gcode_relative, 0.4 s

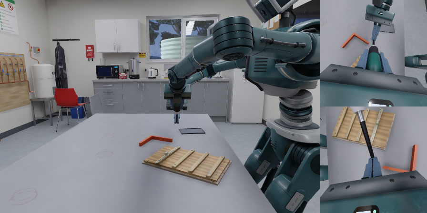R 449 -152 123, 0 61 -79, 100 0 0, 2. L 448 -28 231, 1 -71 -71, -100 -1 0, 30. Base. Camera 451 899 404, 8 -98 -19, -100 -8 -1

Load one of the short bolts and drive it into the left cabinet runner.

T1 G91 G1 X0.0 Y-0.5 Z-0.8 A0.1 B0.0 C-0.5 S16.8
T2 G91 G1 X0.0 Y0.0 Z0.0 A0.0 B0.0 C0.0 S0.0
